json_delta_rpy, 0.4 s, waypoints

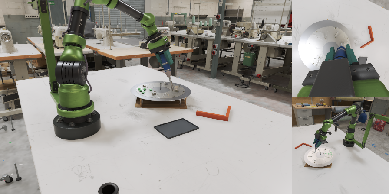R 482 84 189, 37 -24 -90, 28 -89 35, 37. Camera -172 -743 401, 51 79 -35, 84 -54 1

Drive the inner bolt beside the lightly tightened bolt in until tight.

{"arm": {"position": {"x": 4.9, "y": -14.4, "z": 4.9}, "rotation": {"roll": 6.0, "pitch": 2.1, "yaw": 0.1}, "grip": 0.01}}
